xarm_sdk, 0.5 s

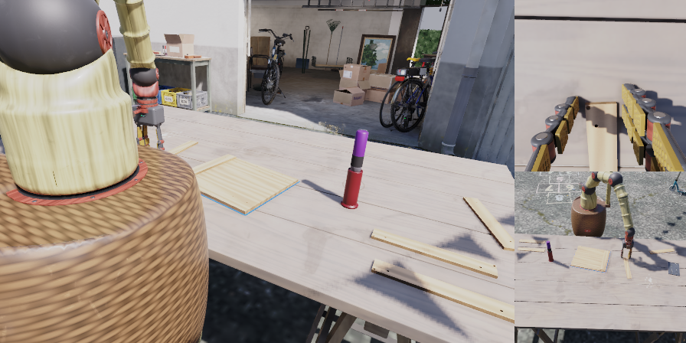R 518 364 23, 0 0 -100, -6 100 0, 52. Base. Camera -222 -411 437, 82 41 -41, 46 -89 4
arm.set_servo_cartesian([518.4, 364.0, 23.2, 180.0, 0.0, -176.4])
arm.set_gripper_position(338)
base.move(0.0, 0.0, 0.0)

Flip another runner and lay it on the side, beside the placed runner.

arm.set_servo_cartesian([517.8, 364.2, 20.7, 179.9, 0.1, -176.4])
arm.set_gripper_position(341)
